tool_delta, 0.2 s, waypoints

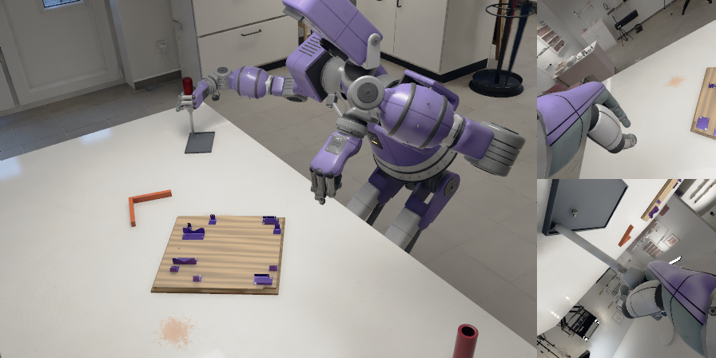R -392 837 1817, -99 1 -15, 15 14 -98, 0, tips 35 64 102, 21 41 65, 5 40 64, -10 38 59. L 84 664 947, 0 100 0, 68 0 73, 5, tips 15 -32 124, 15 -62 125, 7 -44 74, -10 -41 66. Base. Camera 983, -3 55 84, 100 6 0

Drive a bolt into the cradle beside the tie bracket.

R501498488515502500500t500500500i501507494m500507496r500502497 L500500500t500501500m500500500r500500500 B500500500
